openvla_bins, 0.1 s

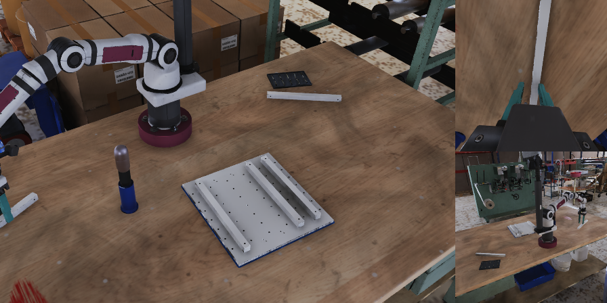R -567 158 1217, -3 76 65, -85 -37 39, 30. Camera 968, 3 -76 -65

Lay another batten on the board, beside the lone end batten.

128 129 129 128 128 128 96
